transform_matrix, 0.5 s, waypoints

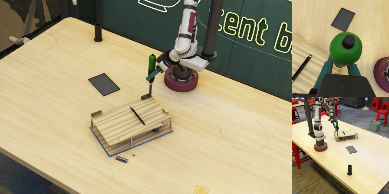R 259 -34 191, -2 -56 -83, -100 3 0, 30. Camera 1498 624 1301, -66 -36 -66, -52 85 5
matrix: -0.022 -1.000 -0.018 0.259 -0.829 0.029 -0.559 -0.034 0.559 0.003 -0.829 0.191; gripper: 0.030

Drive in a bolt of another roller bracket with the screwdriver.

matrix: -0.037 -0.999 -0.028 0.259 -0.828 0.046 -0.558 -0.034 0.559 0.003 -0.829 0.186; gripper: 0.000
